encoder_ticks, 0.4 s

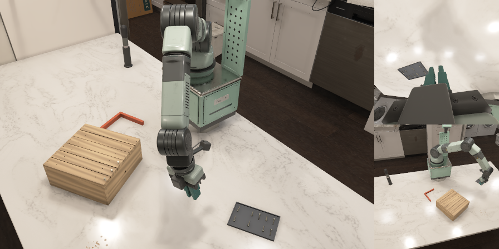R joints -43 56 5 81 10 50 23, 346 398 129, -22 8 -97, 25 -96 -13, 11. Camera 762 914 913, -48 -62 -62, -79 61 0
1561,2681,2108,2972,2165,2614,2315,11

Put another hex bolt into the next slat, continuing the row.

1381,2751,2050,2926,2072,2568,2384,11
